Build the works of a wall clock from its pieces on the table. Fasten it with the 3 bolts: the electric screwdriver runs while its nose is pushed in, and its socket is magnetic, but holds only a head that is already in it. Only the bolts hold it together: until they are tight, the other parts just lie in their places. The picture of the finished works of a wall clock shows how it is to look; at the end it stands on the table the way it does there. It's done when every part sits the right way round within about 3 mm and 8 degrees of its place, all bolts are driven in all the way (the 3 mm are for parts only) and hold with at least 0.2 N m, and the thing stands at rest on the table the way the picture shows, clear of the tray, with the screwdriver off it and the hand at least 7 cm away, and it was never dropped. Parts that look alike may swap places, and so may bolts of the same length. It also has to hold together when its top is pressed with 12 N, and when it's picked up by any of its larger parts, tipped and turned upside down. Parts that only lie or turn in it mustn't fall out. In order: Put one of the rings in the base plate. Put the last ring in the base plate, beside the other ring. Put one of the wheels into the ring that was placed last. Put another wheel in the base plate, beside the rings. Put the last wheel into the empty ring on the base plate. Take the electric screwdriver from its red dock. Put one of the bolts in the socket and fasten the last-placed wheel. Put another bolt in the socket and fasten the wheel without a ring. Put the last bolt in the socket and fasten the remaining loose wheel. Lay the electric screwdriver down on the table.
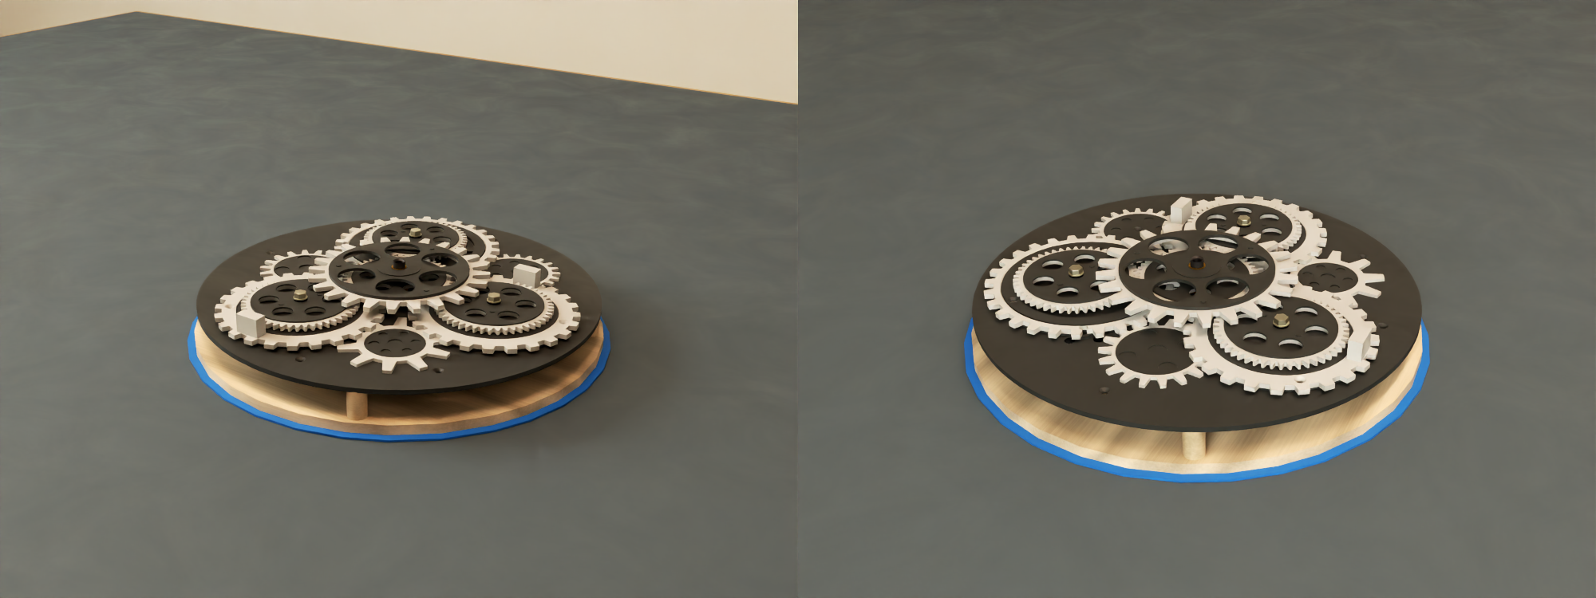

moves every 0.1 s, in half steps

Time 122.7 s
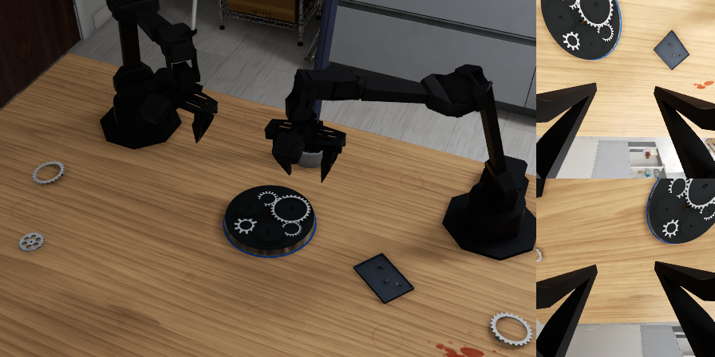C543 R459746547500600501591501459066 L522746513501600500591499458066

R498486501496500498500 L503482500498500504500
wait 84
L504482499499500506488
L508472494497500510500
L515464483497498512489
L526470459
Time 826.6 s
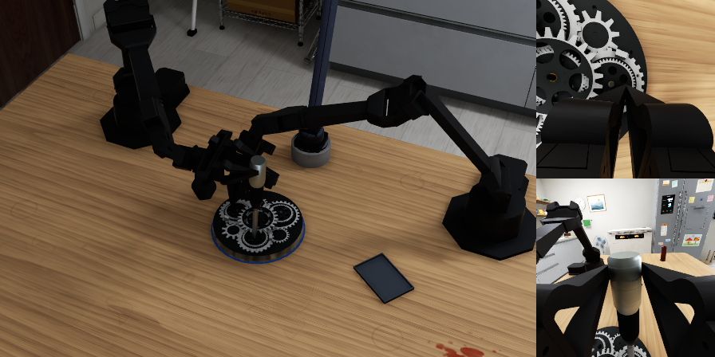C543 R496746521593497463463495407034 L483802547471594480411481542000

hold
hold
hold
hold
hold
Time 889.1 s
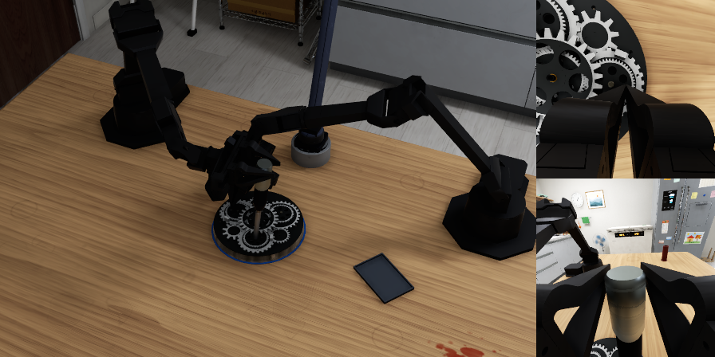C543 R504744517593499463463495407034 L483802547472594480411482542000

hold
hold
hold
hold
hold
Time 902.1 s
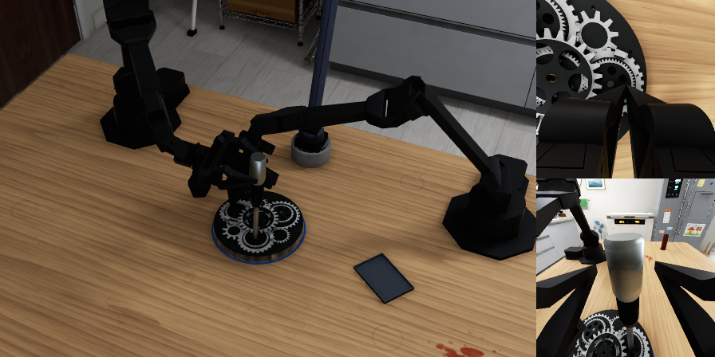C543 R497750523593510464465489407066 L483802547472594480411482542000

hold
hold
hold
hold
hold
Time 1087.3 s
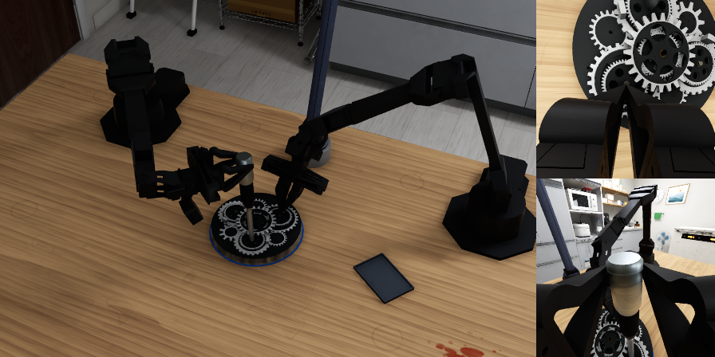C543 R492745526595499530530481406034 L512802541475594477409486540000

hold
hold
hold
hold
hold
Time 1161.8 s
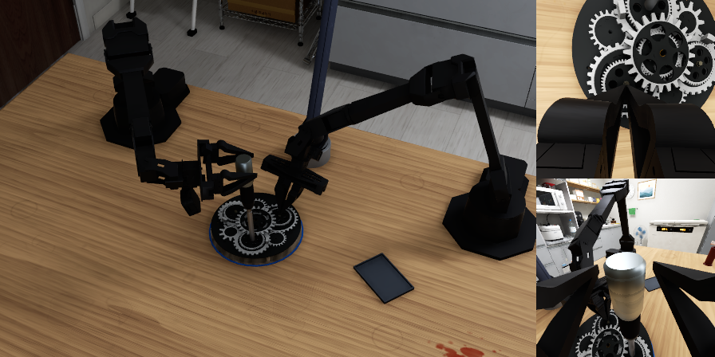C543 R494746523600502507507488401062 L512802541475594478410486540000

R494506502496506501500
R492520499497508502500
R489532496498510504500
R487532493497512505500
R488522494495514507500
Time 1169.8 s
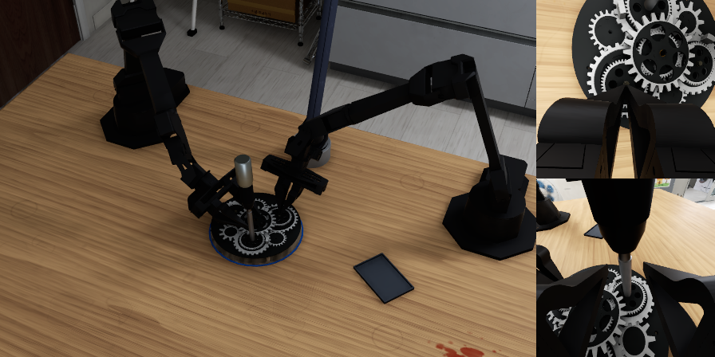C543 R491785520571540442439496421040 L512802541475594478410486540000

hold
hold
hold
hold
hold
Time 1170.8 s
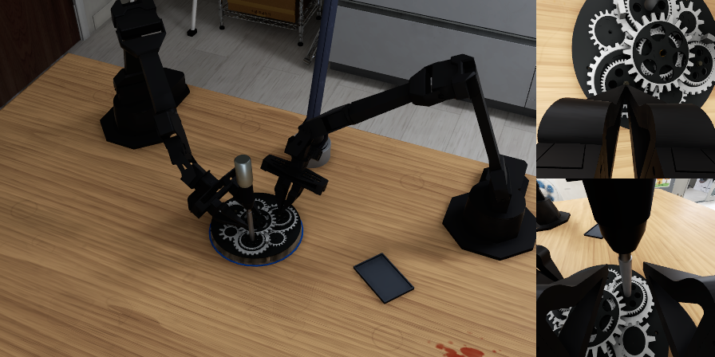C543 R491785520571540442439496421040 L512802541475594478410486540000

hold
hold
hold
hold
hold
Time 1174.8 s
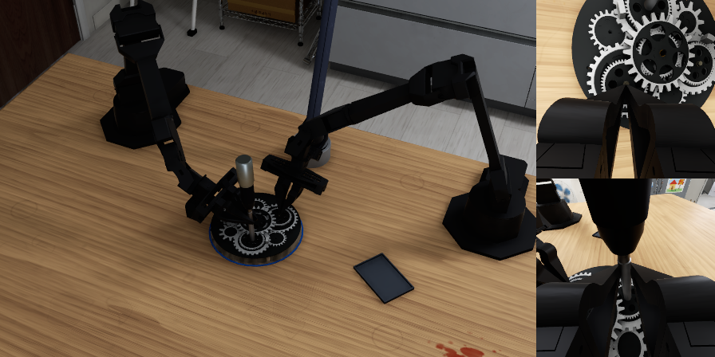C543 R492785520579537451449495414011 L512802541475594478410486540000

R508474494490456497500
R508474494490456497500
R507474497492454496500
R507476497492454496500
R506476498492454496500
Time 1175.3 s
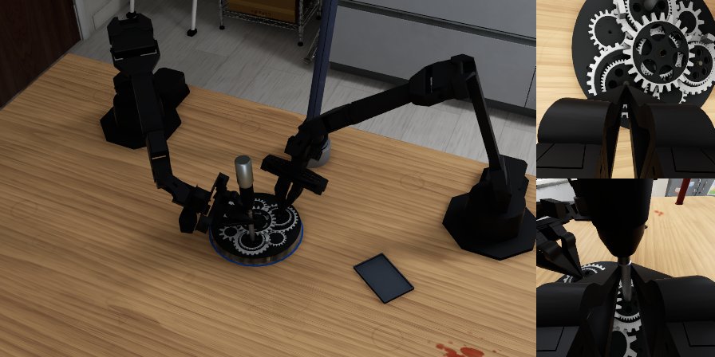C543 R493784520590535473474493404011 L512802541475594478410486540000

R506476498493456498500
R503476498493456498500
R503476498495456497500
R500476497495456497500
R500474497495456497500
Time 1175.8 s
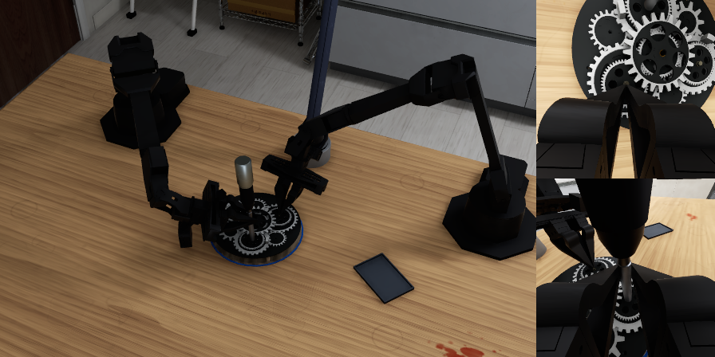C543 R494783521594535501504491401011 L512802541475594478410486540000

R502476499493456498500
R502476499493456498500
R501476502495456497500
R500478500495456497500
R500478500495462497500
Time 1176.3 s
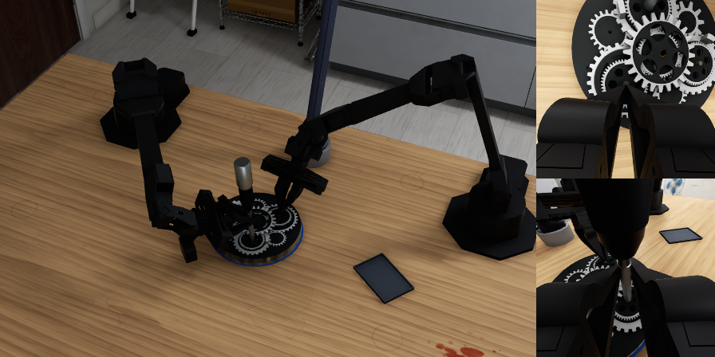C543 R495783522589535531537488408011 L512802541475594478410486540000

R499478498496470498500
R499480498496482498500
R499480496
hold
hold
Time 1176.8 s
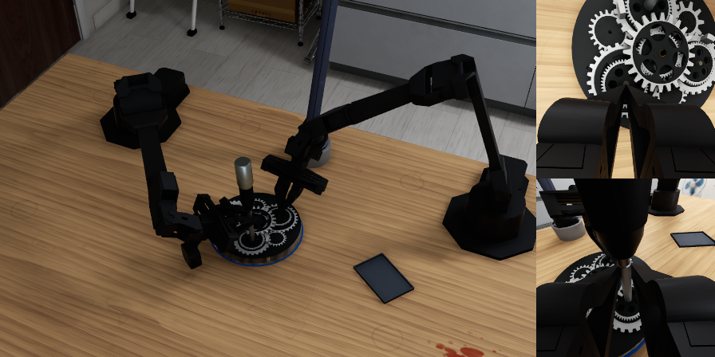C543 R495783523585535540547488413011 L512802541475594478410486540000

hold
hold
hold
hold
hold
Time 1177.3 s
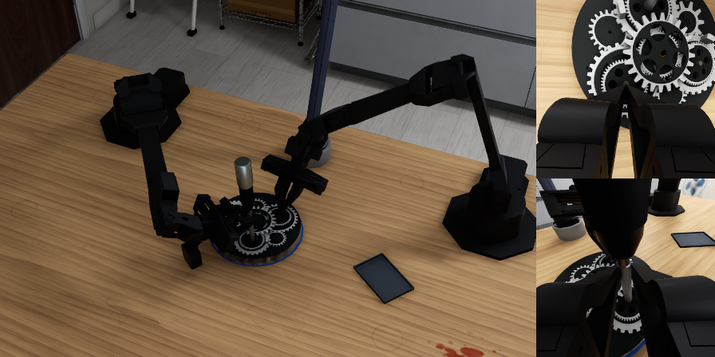C543 R495783523585535541547488413011 L512802541475594478410486540000

hold
hold
hold
hold
hold
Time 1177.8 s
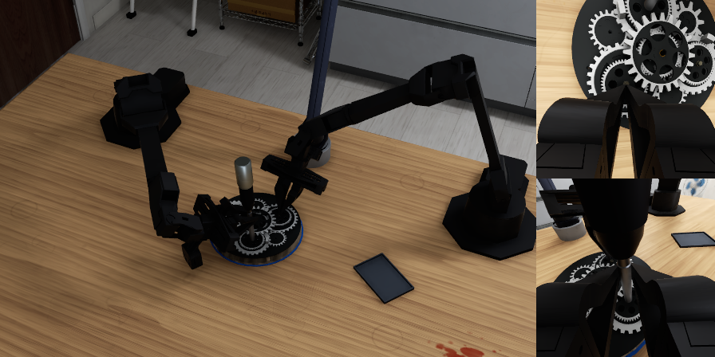C543 R495783523584535541547488413011 L512802541475594478410486540000

hold
hold
hold
hold
hold
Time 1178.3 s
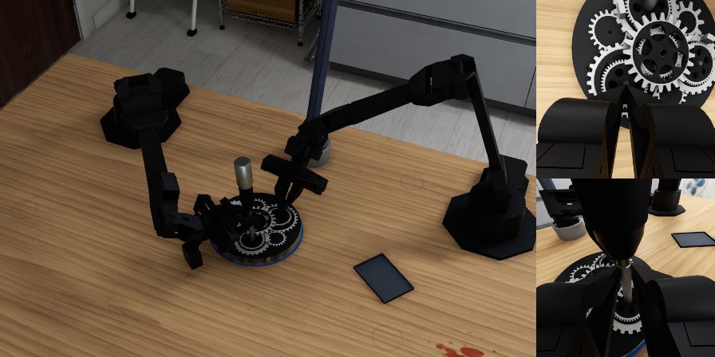C543 R495783523584535541547488413011 L512802541475594478410486540000

hold
hold
hold
hold
hold
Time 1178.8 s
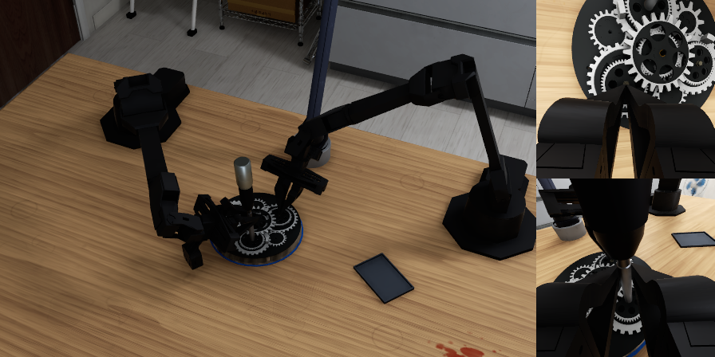C543 R495783523584535541547488413011 L512802541475594478410486540000

hold
hold
hold
hold
hold
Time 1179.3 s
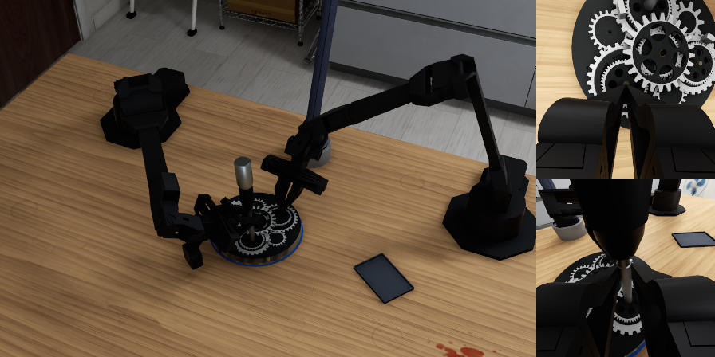C543 R495783523584535541547488413011 L512802541475594478410486540000

hold
hold
hold
hold
hold
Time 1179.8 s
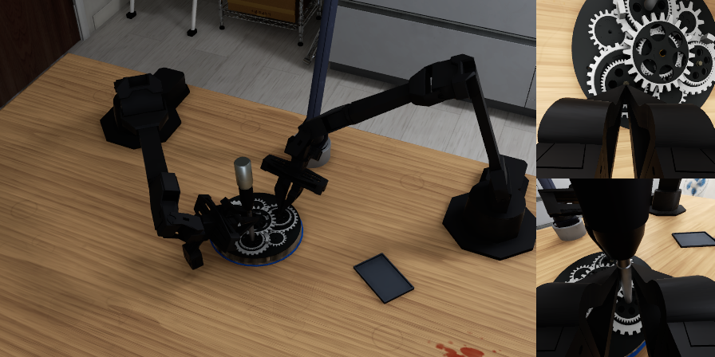C543 R495783523584535541548488413011 L512802541475594478410486540000

hold
hold
hold
hold
hold
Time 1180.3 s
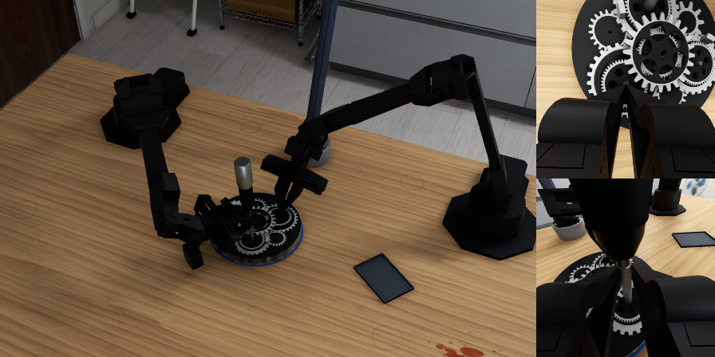C543 R495784523584535541548488413011 L512802541475594478410486540000

hold
hold
hold
hold
hold
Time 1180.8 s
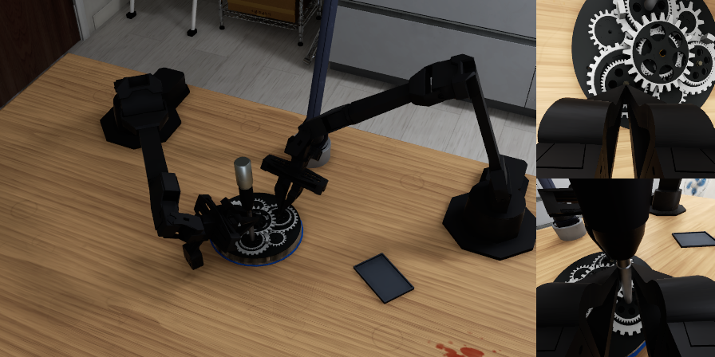C543 R495784523584535541548488413011 L512802541475594478410486540000

R494474489496502498519
R494468489493504498500
R497462490490502497500
R502456493489502496500
R505446493486502496500
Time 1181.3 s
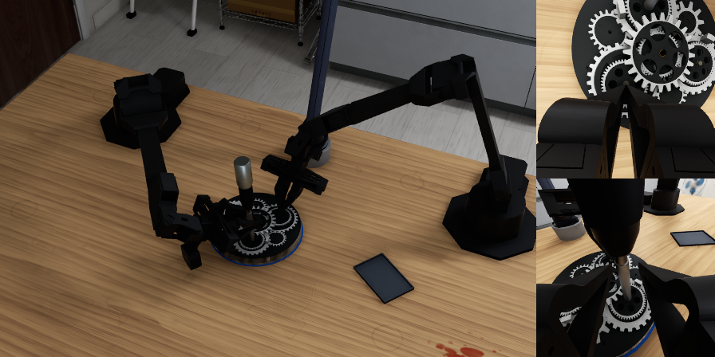C543 R495783523585535540547488412030 L512802541475594478410486540000

R503442495486504496500
R502440496486510496500
R501440494488524497500
R500444490490540497500
R497448487492556499500
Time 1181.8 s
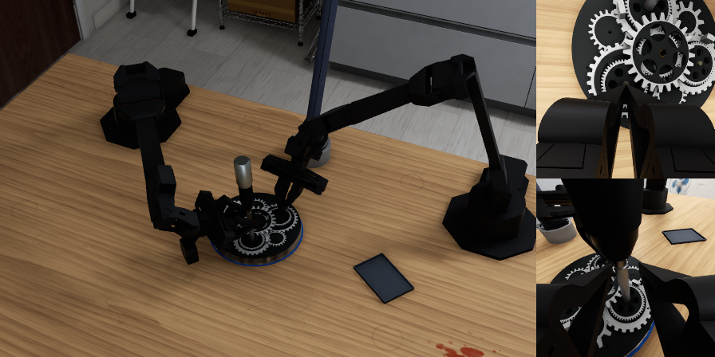C543 R495783522588536532538488408030 L512802541475594478410486540000

R496454485493564501500
R494456487494568502500
R493458491497570500500
R494458492499570498500
R493458495499570496500
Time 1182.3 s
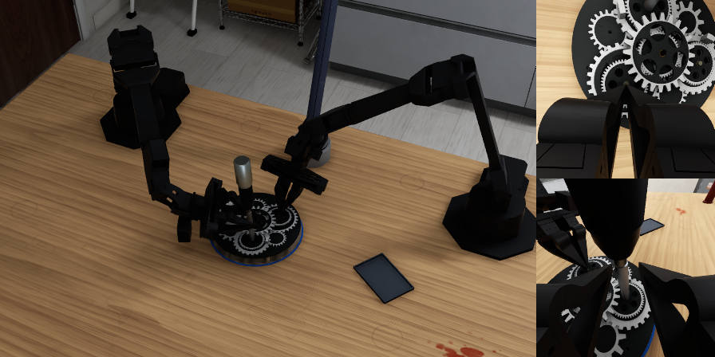C543 R494784520592538488490492401030 L512802541475594478410486540000

R493460495500570497500
R492462496500570497500
R492464499500568497500
R490464500502564496500
R491464502502550496500
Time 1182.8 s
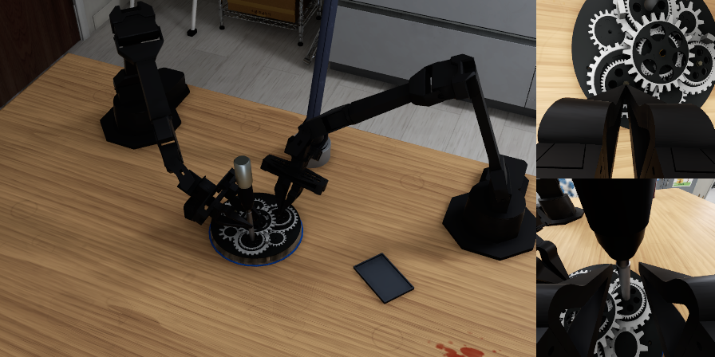C543 R492785519577540450448496415030 L512802541475594478410486540000

R494464502500534497500
hold
hold
hold
R502456499492502496500
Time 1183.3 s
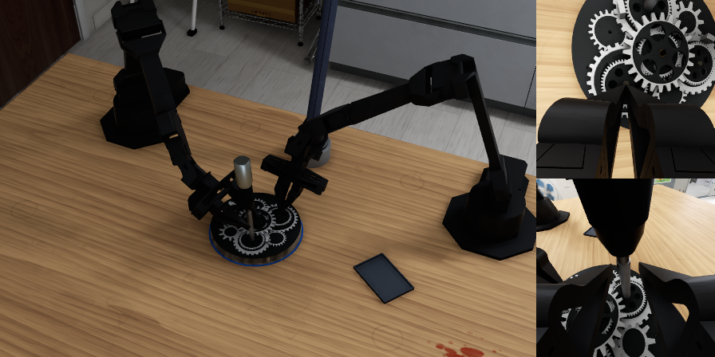C543 R491785520571542444439498421030 L512802541475594478410486540000

hold
hold
hold
hold
hold
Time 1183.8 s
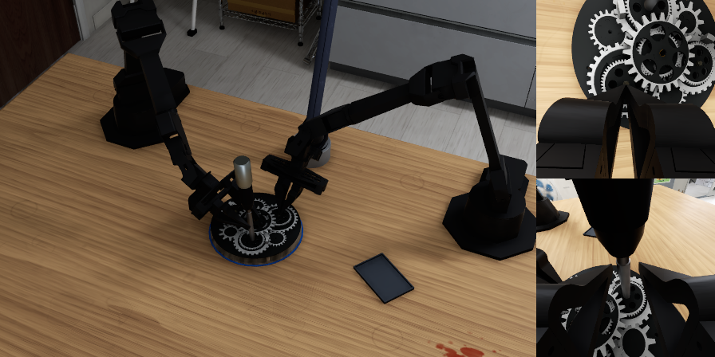C543 R491785520571542443438498421030 L512802541475594478410486540000

hold
hold
hold
hold
hold
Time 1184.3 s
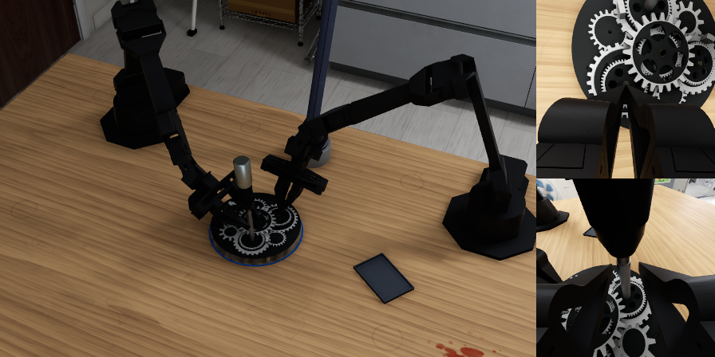C543 R491785520571542443438498421030 L512802541475594478410486540000

hold
hold
hold
hold
hold
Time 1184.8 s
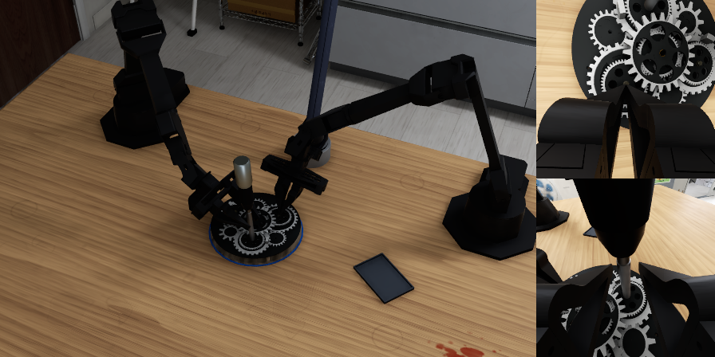C543 R491785520571542443438498421030 L512802541475594478410486540000

hold
hold
hold
hold
hold
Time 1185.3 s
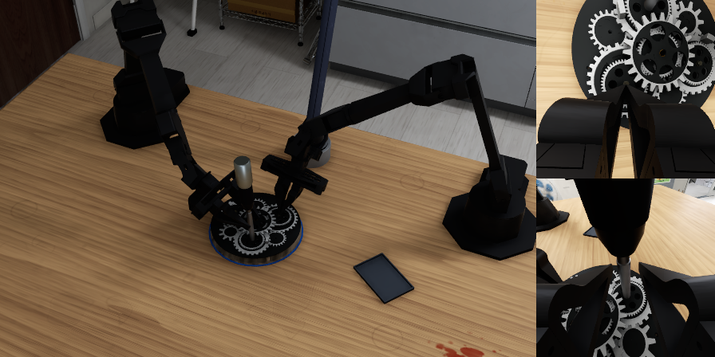C543 R491785520571542443438498421030 L512802541475594478410486540000

hold
hold
hold
hold
hold
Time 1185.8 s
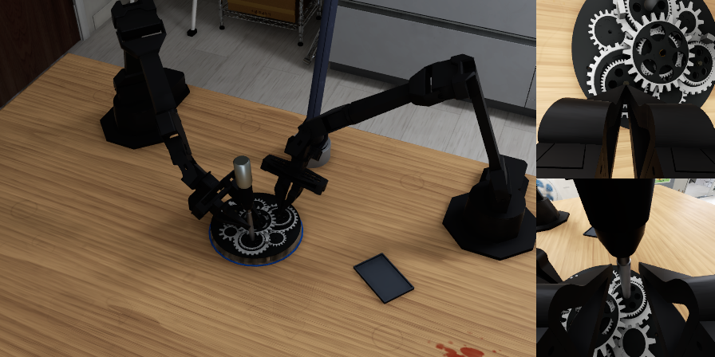C543 R491785520571542443438498421030 L512802541475594478410486540000

hold
hold
hold
hold
hold
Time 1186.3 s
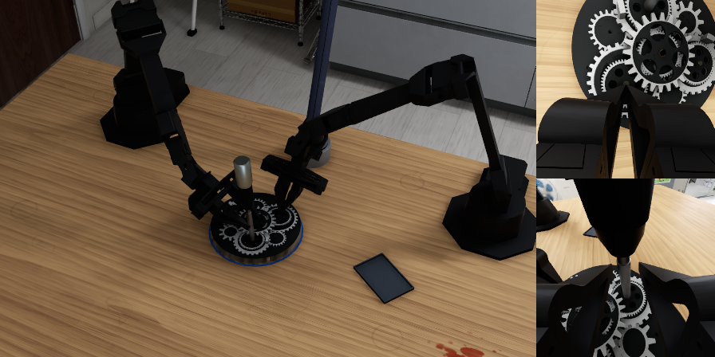C543 R491785520571542443438498421030 L512802541475594478410486540000

hold
hold
hold
hold
hold
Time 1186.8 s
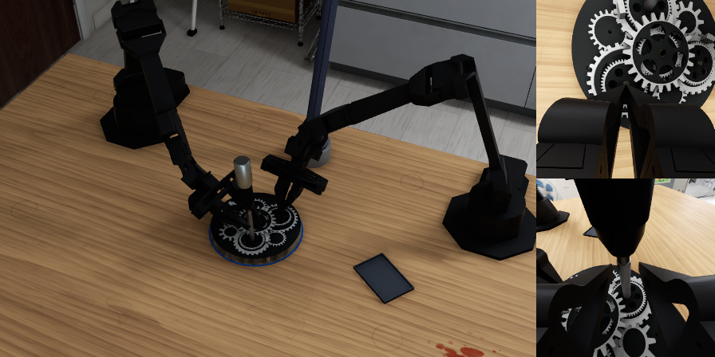C543 R491785520571542443438498421030 L512802541475594478410486540000

hold
hold
hold
hold
hold
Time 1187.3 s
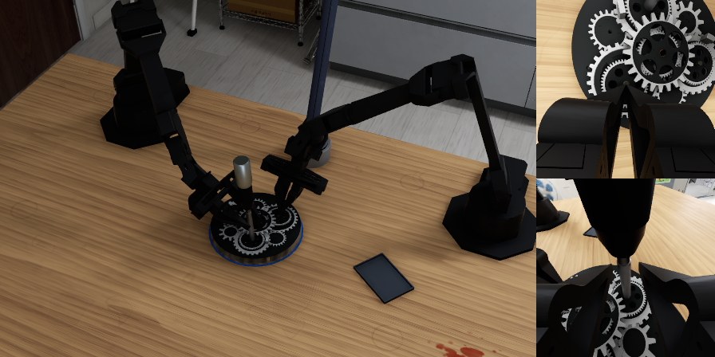C543 R491785520571542443438498421030 L512802541475594478410486540000

hold
R502458499492500496480
hold
R498456501492500496473
hold
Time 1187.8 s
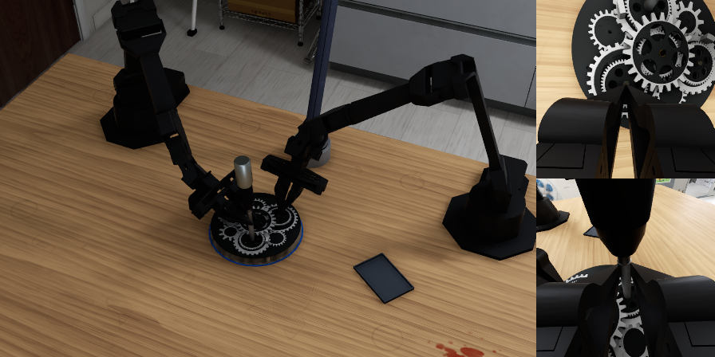C543 R492785520571542443438498421011 L512802541475594478410486540000

R497458502
hold
hold
hold
hold
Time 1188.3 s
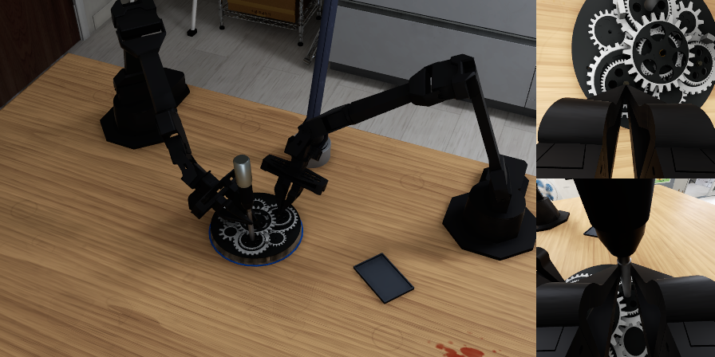C543 R491785520571542443438498421011 L512802541475594478410486540000

hold
hold
hold
hold
hold
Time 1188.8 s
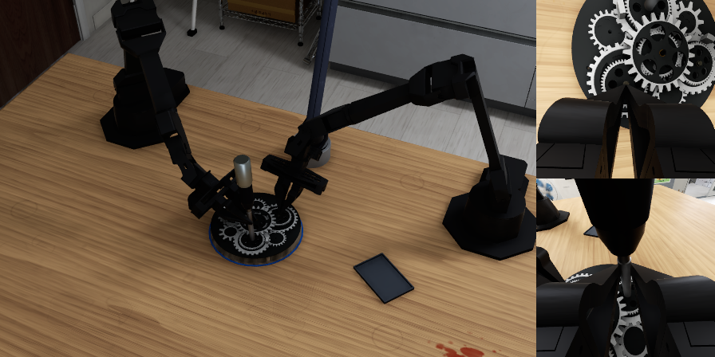C543 R491785520571542443438497421011 L512802541475594478410486540000

hold
hold
hold
hold
hold
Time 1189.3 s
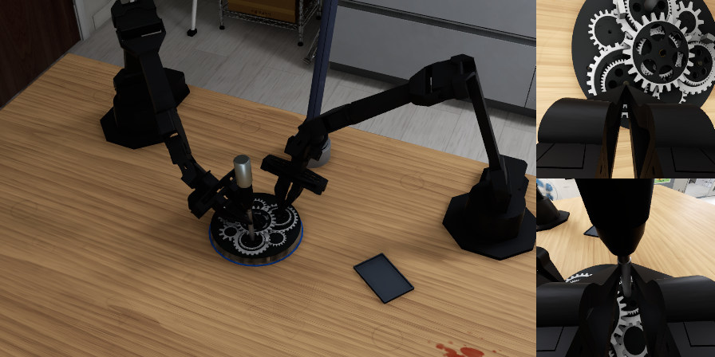C543 R491785520571542443438497421011 L512802541475594478410486540000

hold
R502460496
R505464493493498495500
R506474495495494497500
R506482495496492498500
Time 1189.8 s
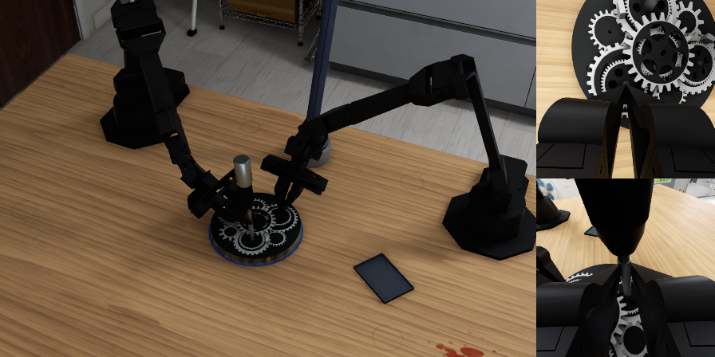C543 R491785520571542444439497421011 L512802541475594478410486540000

R506484495496490498500
R506484495495488497500
R506484495495486497500
R505484493495486497500
R505484493496486498500
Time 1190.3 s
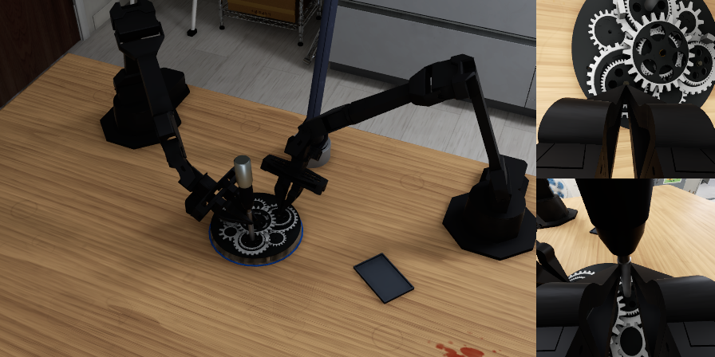C543 R492785520575541449445497416011 L512802541475594478410486540000

R506484495496486498500
R505484496496486498500
R505484496496486498500
R505484496496486498500
R505484496496486498500
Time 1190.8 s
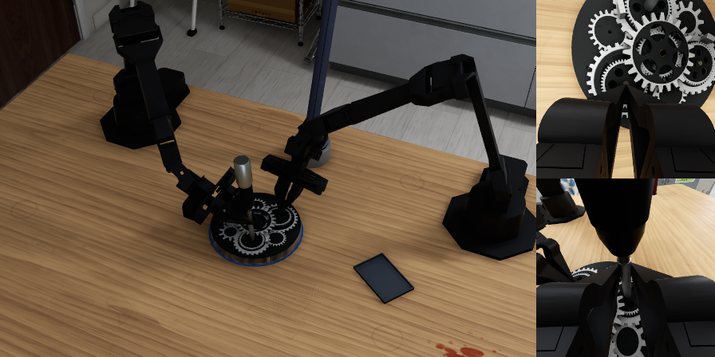C543 R492785520580541456453496412011 L512802541475594478410486540000

R505484496496486498500
R505482496498486497500
R506482495498486497500
R506482495496486495500
R506484495495486497500
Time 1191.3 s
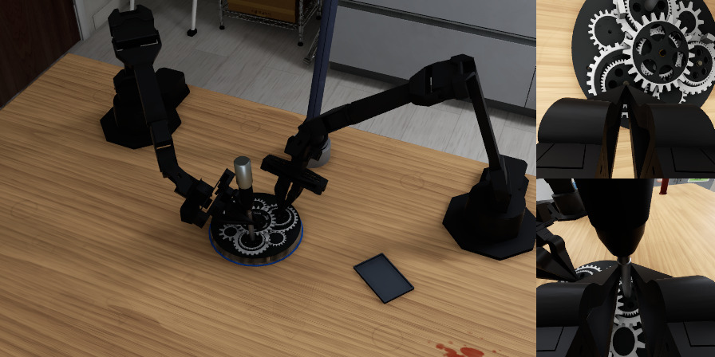C543 R492785520583541462460496409011 L512802541475594478410486540000

R506484495495486497500
R505484496496486498500
R503484498496486498500
R503484498496486498500
R503484498496486498500
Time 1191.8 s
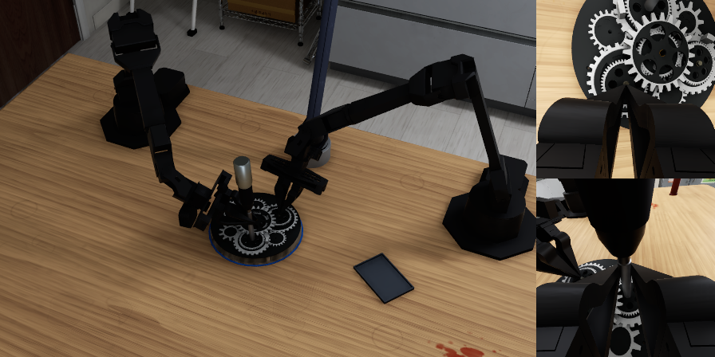C543 R493785520586540470469496405011 L512802541475594478410486540000

R505484496496486498500
R503484498496486498500
R503484498496486498500
R502484496496486498500
R502484496496486498500
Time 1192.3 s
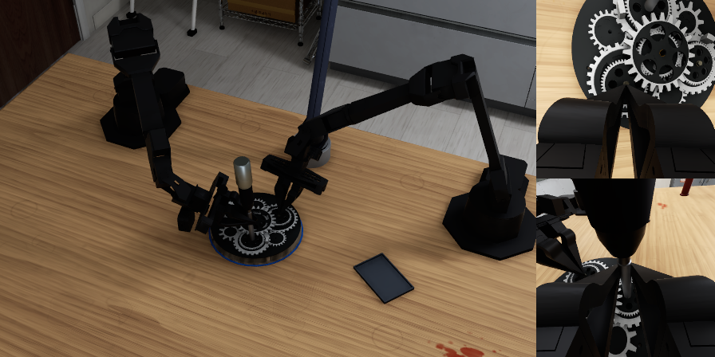C543 R493784520589540477477495403011 L512802541475594478410486540000

R502484496496486498500
R500484497496486498500
R500484497496486498500
R500484497496486498500
R502484496496486498500
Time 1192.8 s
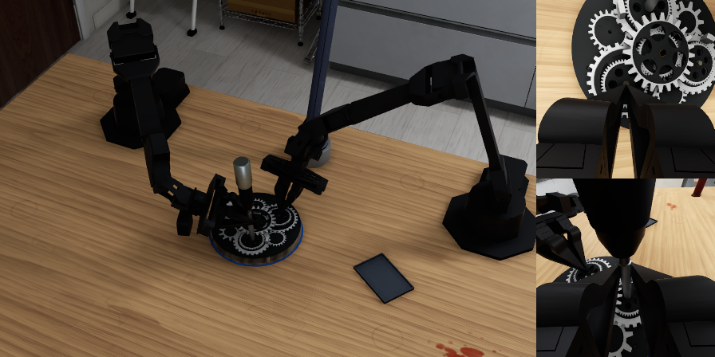C543 R493784520590540484485494401011 L512802541475594478410486540000

R502484496496486498500
R502484496496488498500
R499484496496488498500
R499484496496486498500
R499482496496486498500
